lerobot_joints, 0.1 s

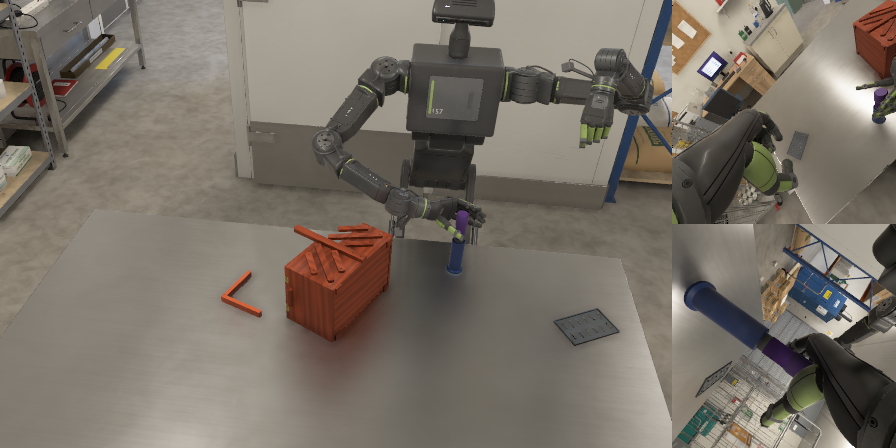R joints 61 32 -82 87 -36 41 2, 476 68 929, 50 84 -19, -86 48 -16, 96, tips 15 -13 123, 21 105 124, 4 106 126, -12 107 122, -27 101 104. L joints 99 75 -58 112 93 -93 24, 411 331 1196, 0 0 -100, -97 26 0, 18, tips 17 -24 106, 17 -70 107, 7 -44 74, -10 -40 66, -21 -39 59. Torso joints 427. Base. Camera 2041 -135 2090, -79 -9 -60, -13 99 1
{"right_j1.pos": 61.2, "right_j2.pos": 31.9, "right_j3.pos": -82.2, "right_j4.pos": 87.1, "right_j5.pos": -36.1, "right_j6.pos": 40.9, "right_j7.pos": 2.3, "right_grip.pos": 100, "right_thumb_x.pos": 14.8, "right_thumb_y.pos": -12.6, "right_thumb_z.pos": 122.8, "right_index_x.pos": 21.3, "right_index_y.pos": 105.5, "right_index_z.pos": 124.3, "right_middle_x.pos": 3.6, "right_middle_y.pos": 106.4, "right_middle_z.pos": 125.7, "right_ring_x.pos": -12.5, "right_ring_y.pos": 107.1, "right_ring_z.pos": 121.7, "right_little_x.pos": -27.2, "right_little_y.pos": 100.9, "right_little_z.pos": 104.1, "left_j1.pos": 99.5, "left_j2.pos": 75.1, "left_j3.pos": -57.8, "left_j4.pos": 112.3, "left_j5.pos": 93.5, "left_j6.pos": -93.0, "left_j7.pos": 23.8, "left_grip.pos": 19, "left_thumb_x.pos": 16.9, "left_thumb_y.pos": -23.7, "left_thumb_z.pos": 106.5, "left_index_x.pos": 16.8, "left_index_y.pos": -70.3, "left_index_z.pos": 107.5, "left_middle_x.pos": 6.6, "left_middle_y.pos": -44.0, "left_middle_z.pos": 73.9, "left_ring_x.pos": -9.8, "left_ring_y.pos": -40.4, "left_ring_z.pos": 66.0, "left_little_x.pos": -21.0, "left_little_y.pos": -39.0, "left_little_z.pos": 59.3, "t1.pos": 427.2, "forward.pos": 0.0, "left.pos": 0.0, "turn_left.pos": 0.0}

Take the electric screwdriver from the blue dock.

{"right_j1.pos": 61.4, "right_j2.pos": 29.6, "right_j3.pos": -82.2, "right_j4.pos": 84.8, "right_j5.pos": -36.3, "right_j6.pos": 40.8, "right_j7.pos": 2.3, "right_grip.pos": 100, "right_thumb_x.pos": 14.8, "right_thumb_y.pos": -12.6, "right_thumb_z.pos": 122.9, "right_index_x.pos": 21.5, "right_index_y.pos": 105.4, "right_index_z.pos": 124.5, "right_middle_x.pos": 3.6, "right_middle_y.pos": 106.5, "right_middle_z.pos": 125.7, "right_ring_x.pos": -12.2, "right_ring_y.pos": 106.8, "right_ring_z.pos": 121.2, "right_little_x.pos": -28.0, "right_little_y.pos": 104.2, "right_little_z.pos": 101.7, "left_j1.pos": 99.5, "left_j2.pos": 75.1, "left_j3.pos": -57.8, "left_j4.pos": 112.4, "left_j5.pos": 93.5, "left_j6.pos": -93.0, "left_j7.pos": 23.8, "left_grip.pos": 20, "left_thumb_x.pos": 16.9, "left_thumb_y.pos": -22.9, "left_thumb_z.pos": 106.5, "left_index_x.pos": 16.5, "left_index_y.pos": -70.3, "left_index_z.pos": 107.4, "left_middle_x.pos": 6.6, "left_middle_y.pos": -44.0, "left_middle_z.pos": 74.0, "left_ring_x.pos": -9.9, "left_ring_y.pos": -40.5, "left_ring_z.pos": 66.1, "left_little_x.pos": -21.0, "left_little_y.pos": -38.9, "left_little_z.pos": 58.5, "t1.pos": 427.2, "forward.pos": 0.0, "left.pos": -0.1, "turn_left.pos": 0.0}
